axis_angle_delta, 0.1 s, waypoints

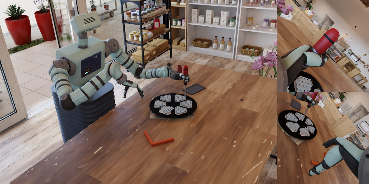R 541 -100 217, 1 0 -100, 82 57 1, 81, tips 13 -11 103, 18 87 105, 3 89 105. L 682 267 185, 64 -77 1, -76 -64 9, 0, tips 30 -53 86, 17 -30 58, 5 -30 57. Base. Camera 1442 -1170 1007, -55 68 -48, 80 60 -7

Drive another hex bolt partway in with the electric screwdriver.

right position: 0.0 0.0 0.0; thumb: 0.0 0.0 0.0; index: 0.0 0.1 -0.1; middle: 0.0 0.0 0.0
left position: 0.0 0.0 -0.4; rotation: 0.94 0.33 0.12 0.3; thumb: -0.2 -0.3 -0.1; index: 0.1 -0.8 -1.1; middle: 0.0 -0.8 -0.8
base: 0.0 0.0 0.0
